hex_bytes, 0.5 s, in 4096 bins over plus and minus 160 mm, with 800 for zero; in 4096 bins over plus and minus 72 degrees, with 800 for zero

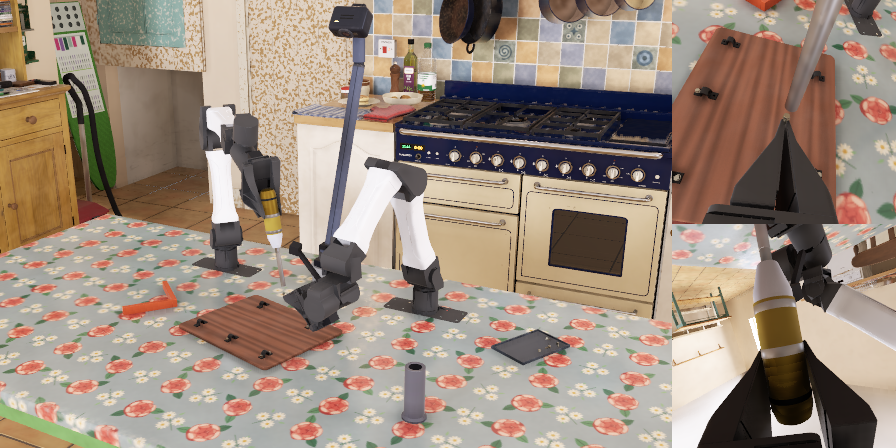R -148 553 1727, 42 34 -84, 91 -8 42, 36. L -115 745 1699, -62 56 55, 66 -1 75, 1. Camera 1600, 0 32 95, 100 1 0

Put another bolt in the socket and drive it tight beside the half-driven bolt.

800800800800800800A6A8288077D681E7FD858FFF
